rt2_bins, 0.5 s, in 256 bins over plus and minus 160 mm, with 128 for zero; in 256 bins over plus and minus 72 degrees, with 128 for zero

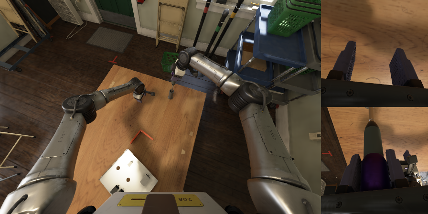R 653 -89 306, 2 28 -96, -100 9 1, 36. L 587 149 132, 0 0 -100, -92 38 0, 56. Base. Head 0 69. Camera 216 0 883, 36 0 -93, 0 -100 0

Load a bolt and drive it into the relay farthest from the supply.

0 129 128 147 128 128 128 251 128 128 128 128 128 128 103 128 128 128 128 128
